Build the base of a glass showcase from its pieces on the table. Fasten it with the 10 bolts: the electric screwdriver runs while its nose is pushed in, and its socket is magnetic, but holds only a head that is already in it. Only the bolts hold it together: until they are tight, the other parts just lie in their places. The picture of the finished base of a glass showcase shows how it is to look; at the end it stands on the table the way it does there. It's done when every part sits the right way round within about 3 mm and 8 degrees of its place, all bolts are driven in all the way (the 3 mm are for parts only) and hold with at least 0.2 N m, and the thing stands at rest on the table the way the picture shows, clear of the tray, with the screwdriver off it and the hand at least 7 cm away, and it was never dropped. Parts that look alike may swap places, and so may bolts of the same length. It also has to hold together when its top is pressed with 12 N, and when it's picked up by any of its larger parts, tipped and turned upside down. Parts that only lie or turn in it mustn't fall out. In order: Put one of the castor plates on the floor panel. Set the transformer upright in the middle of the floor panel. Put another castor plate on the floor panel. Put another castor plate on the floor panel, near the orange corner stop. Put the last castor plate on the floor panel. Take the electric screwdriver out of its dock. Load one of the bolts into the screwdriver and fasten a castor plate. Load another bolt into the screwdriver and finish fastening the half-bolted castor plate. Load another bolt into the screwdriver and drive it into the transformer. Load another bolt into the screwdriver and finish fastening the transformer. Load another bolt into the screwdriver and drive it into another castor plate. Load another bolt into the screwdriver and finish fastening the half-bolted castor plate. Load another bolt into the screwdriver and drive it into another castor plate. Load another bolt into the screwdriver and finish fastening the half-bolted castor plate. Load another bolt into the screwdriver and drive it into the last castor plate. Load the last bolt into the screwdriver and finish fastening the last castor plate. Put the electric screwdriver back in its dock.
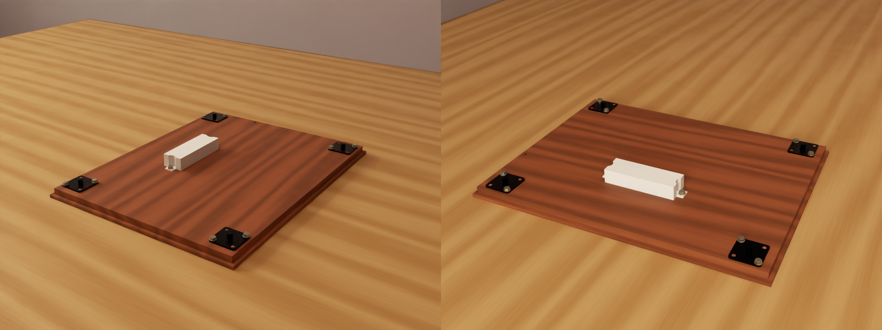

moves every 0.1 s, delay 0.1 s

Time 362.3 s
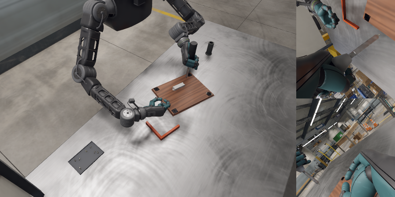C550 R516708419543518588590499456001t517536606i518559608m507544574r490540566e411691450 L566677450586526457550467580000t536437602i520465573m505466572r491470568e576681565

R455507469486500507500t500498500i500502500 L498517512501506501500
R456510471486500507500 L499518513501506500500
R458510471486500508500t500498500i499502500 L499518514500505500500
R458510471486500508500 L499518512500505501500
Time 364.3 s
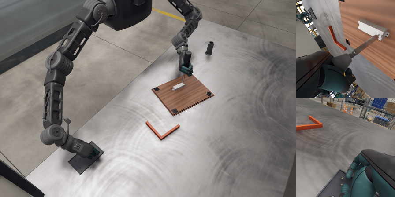C550 R429736360513596526589500455006t517532606i518562608m507544574r490540566e390667441 L564704465575526439566467567000t536436602i520466573m505466572r491470568e577685593

hold
hold
hold
hold
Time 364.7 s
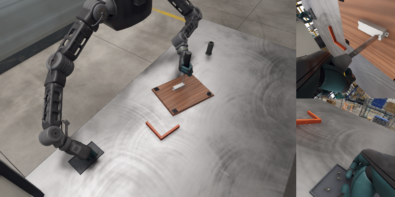C550 R427738359511596524589501455006t517532606i518562608m507544574r490540566e391667441 L564704465575526439566467567000t536436602i520466573m506466572r491470568e577685593

hold
Lr500488479
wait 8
L501501500r499488480
L504503500
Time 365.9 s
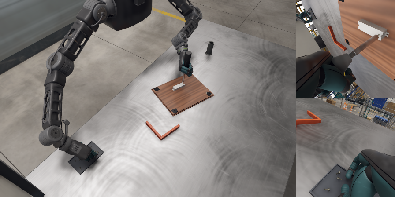C550 R427737359511596524589501455006t517532606i518562608m507544574r490540566e391667441 L564704465575526439566467567000t537436602i520465573m506466572r491470568e577685593

L507505500
L508505500m500490481
L507507500
L503505500501500500500
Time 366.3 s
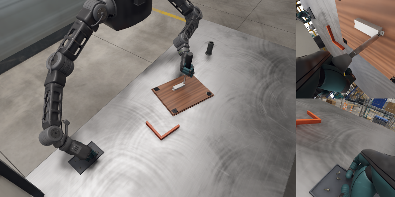C550 R427737359511596524589501455006t517532606i518562608m507544574r490540566e391667441 L567706465575526439566467567000t536436602i520466573m505466572r491470568e578685593

L500503500
L499502499
L499502499
hold
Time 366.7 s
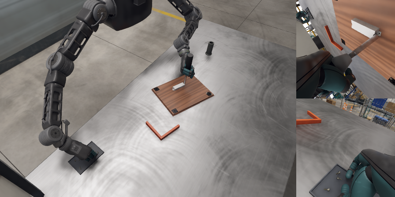C550 R427737359511596524589501455006t517532606i518562608m507544574r490540566e391667441 L567708465575526440566466567000t536436602i520466573m505466572r491470568e577685594

L500501500
L500502500
hold
L500502501
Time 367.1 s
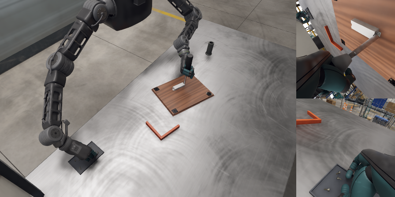C550 R427737359511596524589501455006t517532606i518562608m507544574r490540566e391667441 L567708465575526439566467567000t536437602i520466573m505466572r491470568e577685593

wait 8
Li501492481
hold
hold
hold
L500500500
L500498499
L500497499
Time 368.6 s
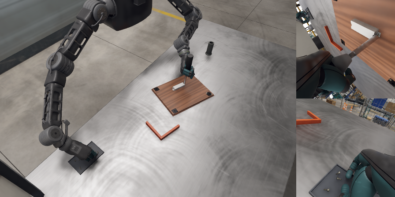C550 R427737359511596524589501455006t517532606i518562608m507544574r490540566e391667441 L567709465575527440566467567000t536436602i519466573m505466572r491470568e577685593

hold
L500498500r499488479
L499500500i502492481
L499501500
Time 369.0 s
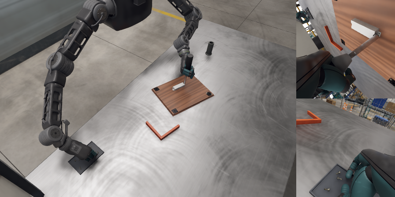C550 R427737359511596524589501455006t517532606i518562608m507544574r490540566e391667441 L567708464575526440566466567000t536436602i519465573m505466572r491470568e577685593

hold
L500501500m501490481
hold
hold
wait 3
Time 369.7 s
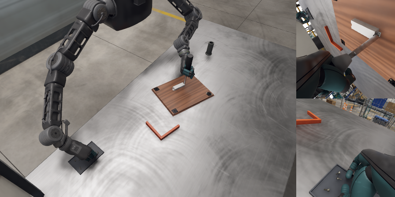C550 R427737359511596524589501455006t517532606i518562608m507544574r490540566e391667441 L567709464575527440566466567000t536436602i520466573m506466572r491470568e577685593

Lr499488480
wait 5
L499499501
L499497502
hold
hold
L500499499
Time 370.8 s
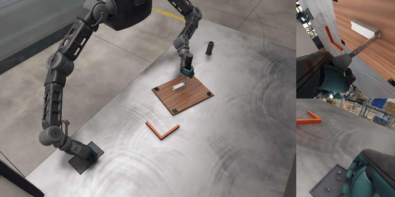C550 R427737359511596524589501455006t517532606i518562608m507544574r490540566e391667441 L567708465575527440566466567000t536436602i520466573m506466572r491470568e577685594

L500501498
L500502499
hold
hold
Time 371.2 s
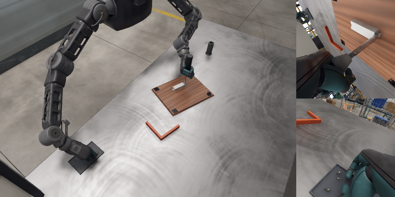C550 R427737359511596524589501455006t517532606i518562608m507544574r490540566e391667441 L567709465575526440566466567000t536436602i520466573m506466572r491470568e577686593

hold
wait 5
L500502500
L500505500
L500507500
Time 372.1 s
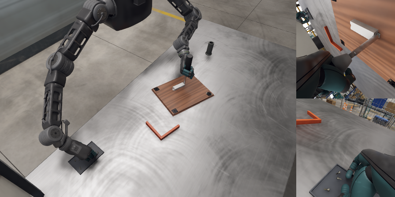C550 R427737359511596524589501455006t517532606i518562608m507544574r490540566e391667441 L567710465575526439566467567000t536436602i520466573m506466572r491470568e577686594

L500508500
L500508500
hold
hold
